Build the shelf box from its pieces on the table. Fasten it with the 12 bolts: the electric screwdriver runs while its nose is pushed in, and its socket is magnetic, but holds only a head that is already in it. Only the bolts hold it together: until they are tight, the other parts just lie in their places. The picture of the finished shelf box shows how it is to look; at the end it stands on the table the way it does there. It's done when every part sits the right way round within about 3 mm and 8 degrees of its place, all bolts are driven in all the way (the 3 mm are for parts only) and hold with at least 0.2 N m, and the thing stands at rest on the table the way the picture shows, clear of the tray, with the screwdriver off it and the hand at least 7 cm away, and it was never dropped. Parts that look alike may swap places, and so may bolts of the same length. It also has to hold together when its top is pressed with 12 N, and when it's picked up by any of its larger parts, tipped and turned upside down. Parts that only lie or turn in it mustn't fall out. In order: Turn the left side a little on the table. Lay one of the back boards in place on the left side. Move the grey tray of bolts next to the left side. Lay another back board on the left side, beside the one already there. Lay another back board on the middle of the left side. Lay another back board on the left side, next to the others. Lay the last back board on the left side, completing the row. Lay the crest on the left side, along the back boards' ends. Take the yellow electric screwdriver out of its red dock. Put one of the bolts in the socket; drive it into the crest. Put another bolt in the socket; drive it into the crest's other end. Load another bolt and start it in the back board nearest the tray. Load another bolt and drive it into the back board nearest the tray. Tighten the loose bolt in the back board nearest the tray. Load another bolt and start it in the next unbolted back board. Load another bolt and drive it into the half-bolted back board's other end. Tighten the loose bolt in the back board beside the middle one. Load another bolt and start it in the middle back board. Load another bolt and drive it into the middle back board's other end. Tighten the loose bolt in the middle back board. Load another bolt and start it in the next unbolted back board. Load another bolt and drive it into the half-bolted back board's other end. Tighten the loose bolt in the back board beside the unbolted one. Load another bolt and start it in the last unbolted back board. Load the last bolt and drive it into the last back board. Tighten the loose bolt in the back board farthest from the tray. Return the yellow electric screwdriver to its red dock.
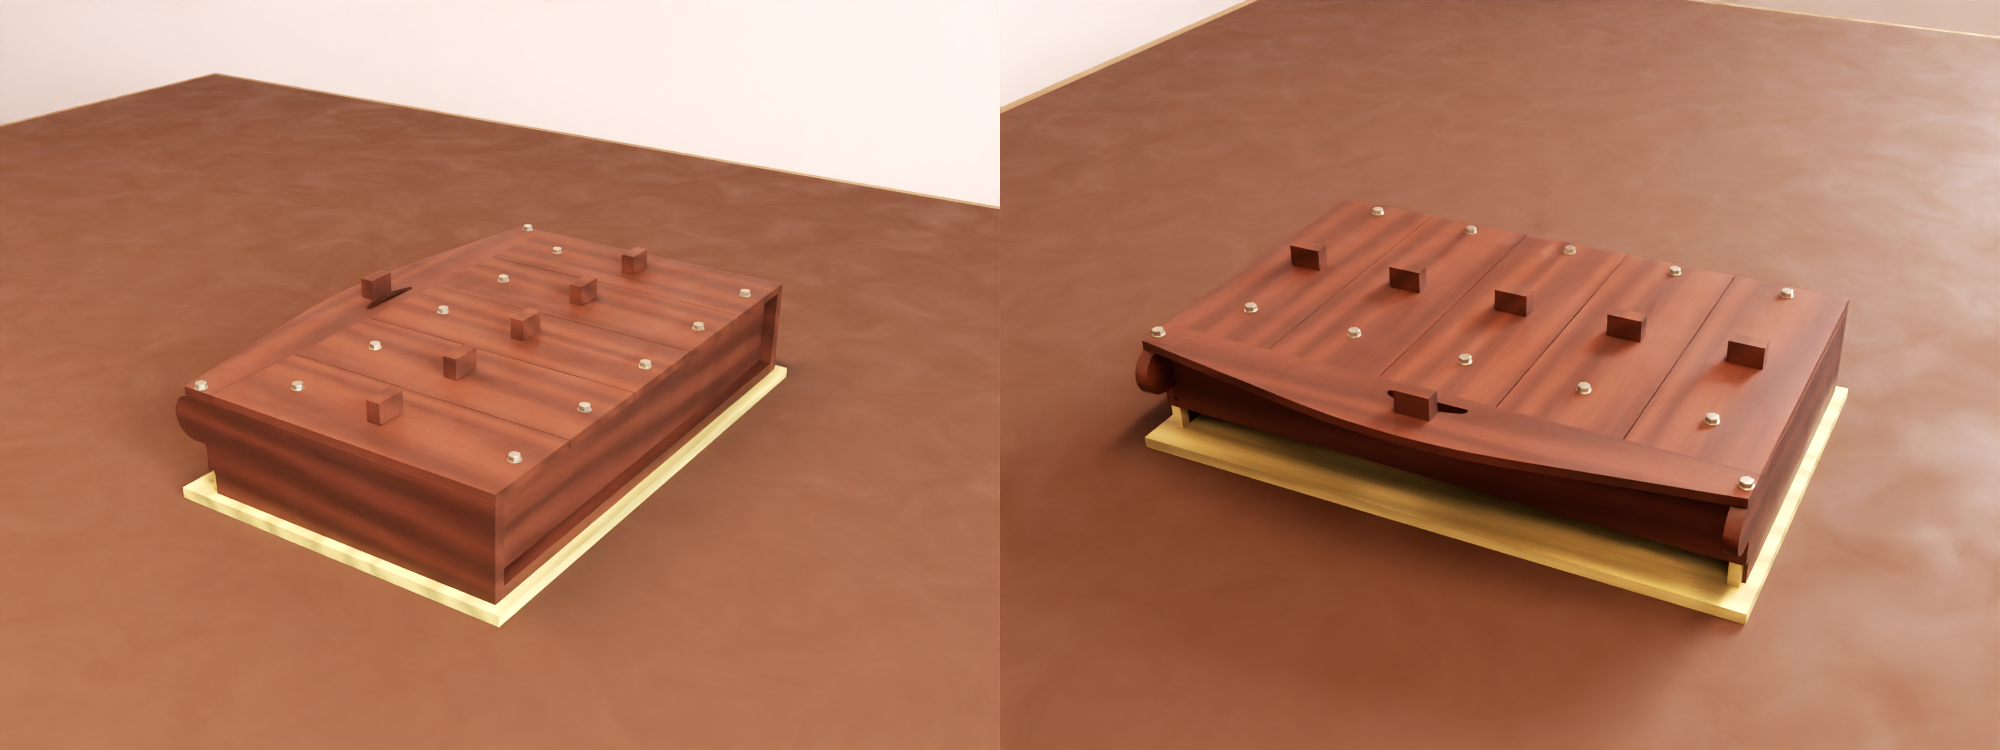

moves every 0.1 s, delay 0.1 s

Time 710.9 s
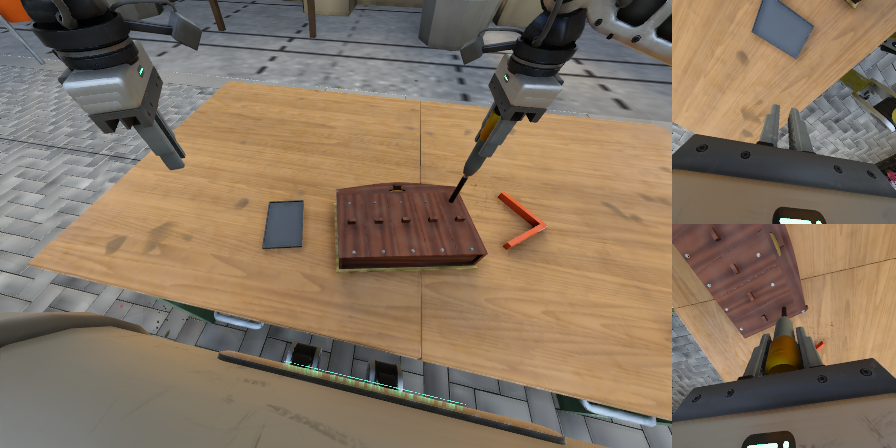C555 R568566340501600500520500598034e603522279 L439556318499600500532500405014e380519283 E511555

hold
R500506501
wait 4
R500506500
hold
R500507501
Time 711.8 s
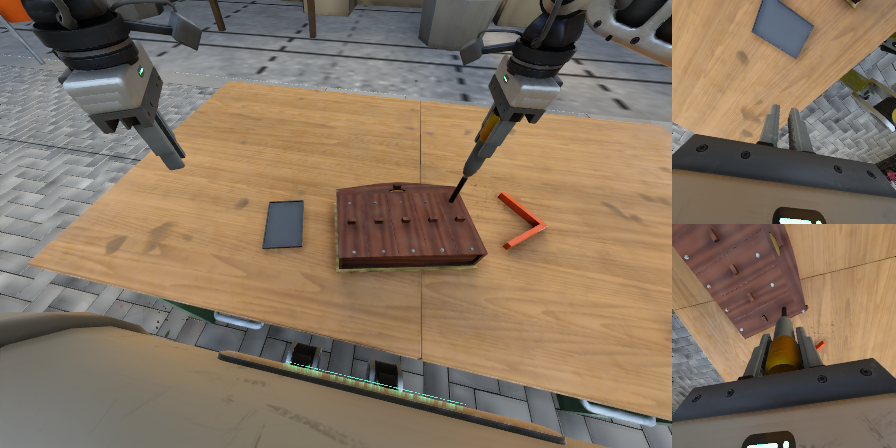C555 R568567340501600500521500598034e603522279 L439556318499600500532500405014e380519283 E511555

hold
hold
hold
Re501507500
hold
hold
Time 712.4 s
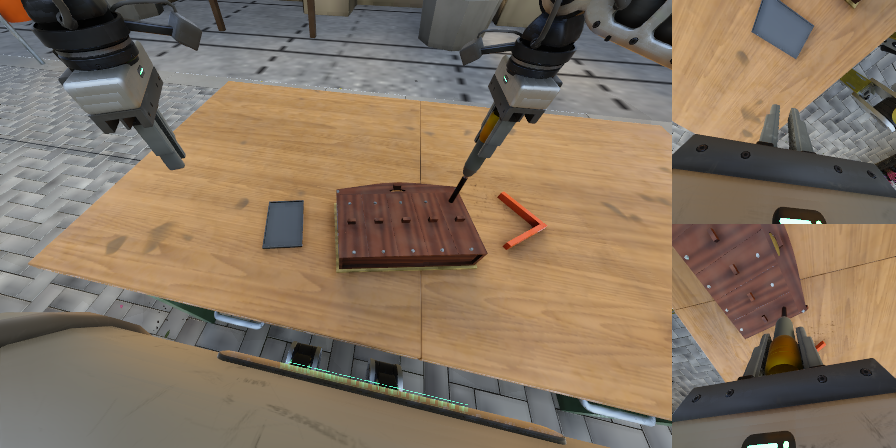C555 R568567340501600500521500598034e603523279 L439556318499600500532500405014e380519283 E511555

hold
hold
R500506500
hold
hold
hold
